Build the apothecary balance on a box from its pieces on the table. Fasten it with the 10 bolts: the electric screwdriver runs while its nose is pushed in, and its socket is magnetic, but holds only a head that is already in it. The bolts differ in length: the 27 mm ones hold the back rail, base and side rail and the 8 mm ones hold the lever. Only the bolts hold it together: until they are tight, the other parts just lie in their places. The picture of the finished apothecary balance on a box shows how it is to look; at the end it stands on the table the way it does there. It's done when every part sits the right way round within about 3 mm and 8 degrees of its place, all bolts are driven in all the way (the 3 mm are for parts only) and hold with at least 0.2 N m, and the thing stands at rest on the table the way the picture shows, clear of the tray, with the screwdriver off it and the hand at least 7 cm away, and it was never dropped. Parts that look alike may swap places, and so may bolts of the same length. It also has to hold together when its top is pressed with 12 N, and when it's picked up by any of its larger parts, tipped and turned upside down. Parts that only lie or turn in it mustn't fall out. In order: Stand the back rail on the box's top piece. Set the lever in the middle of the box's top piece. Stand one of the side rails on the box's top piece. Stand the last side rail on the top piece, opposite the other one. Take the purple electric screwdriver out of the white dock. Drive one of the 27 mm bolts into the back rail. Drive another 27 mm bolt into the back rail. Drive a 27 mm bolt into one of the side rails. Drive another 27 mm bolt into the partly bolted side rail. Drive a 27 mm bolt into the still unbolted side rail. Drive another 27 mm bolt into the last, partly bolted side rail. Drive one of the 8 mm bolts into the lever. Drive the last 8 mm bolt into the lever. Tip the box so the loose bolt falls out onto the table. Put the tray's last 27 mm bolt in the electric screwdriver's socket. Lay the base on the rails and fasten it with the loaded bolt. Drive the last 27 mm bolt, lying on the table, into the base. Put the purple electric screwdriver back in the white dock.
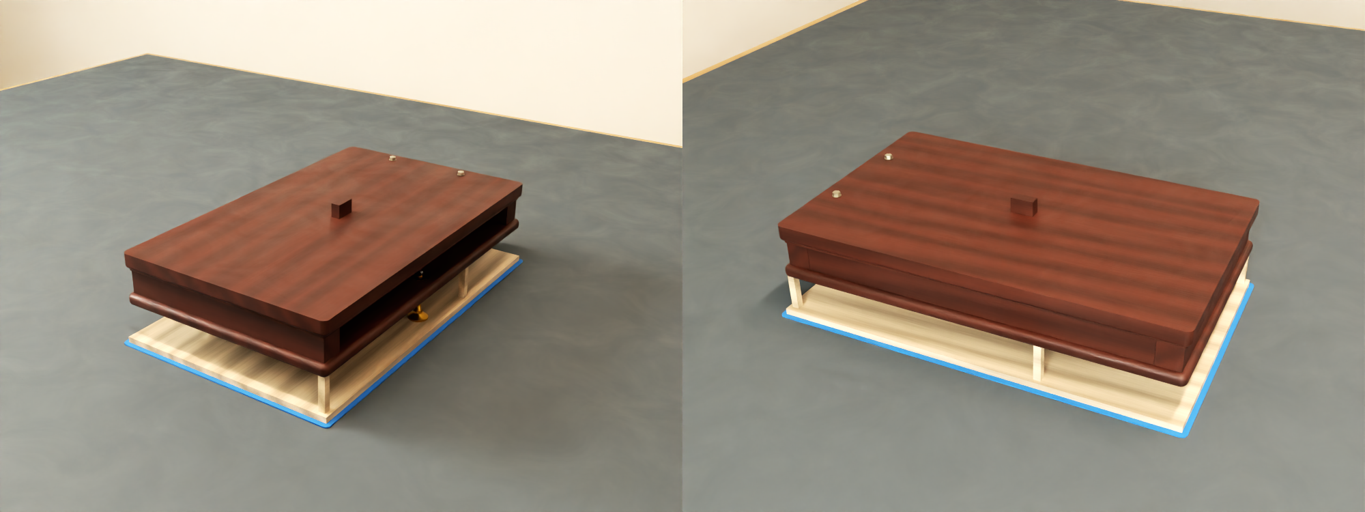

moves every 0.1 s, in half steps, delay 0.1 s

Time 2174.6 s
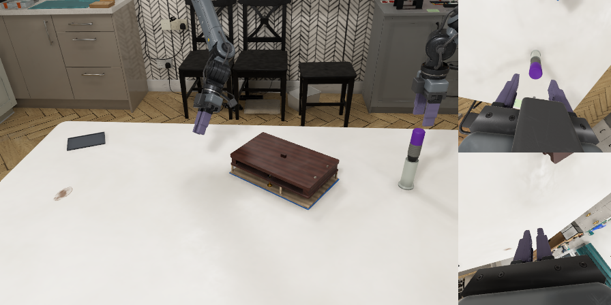C532 R466664538468573440562469428013e466558625 L634641506501600502501498600062e684513485

hold
hold
hold
hold
hold
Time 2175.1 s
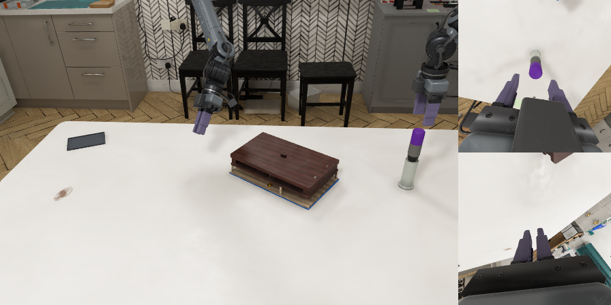C532 R466664538467573440562469428013e466558625 L634641506501600502501498600062e684513485

hold
hold
hold
hold
hold
